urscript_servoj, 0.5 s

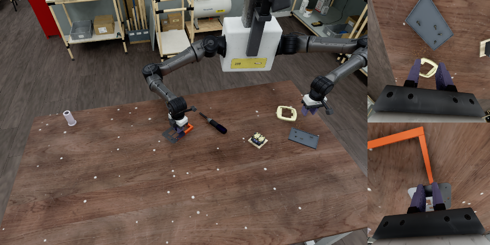R joints 54 68 -52 105 78 -97 78, 473 -426 848, -1 0 -100, 72 69 -1, 17. L joints 120 54 -124 122 -80 73 69, 436 259 919, 0 0 -100, 13 -99 0, 35. Torso joints 215. Base. Camera 1288 -386 1824, -66 -1 -75, 1 100 -2
servoj([0.9338, 1.1812, -0.9088, 1.8289, 1.3659, -1.6947, 1.3646]) # right
rq_move(209) # right
servoj([2.0902, 0.9338, -2.1602, 2.1279, -1.3938, 1.2824, 1.2076]) # left
rq_move(160) # left
set_torso([0.215])
set_base([0.000, 0.000, 0.0000])

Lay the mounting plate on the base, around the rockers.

servoj([0.9978, 0.9830, -0.9520, 1.9463, 1.3302, -1.8019, 1.6550]) # right
rq_move(255) # right
servoj([2.1092, 0.9891, -2.1653, 2.1400, -1.3957, 1.3117, 1.1331]) # left
set_base([0.000, 0.000, -0.0001])
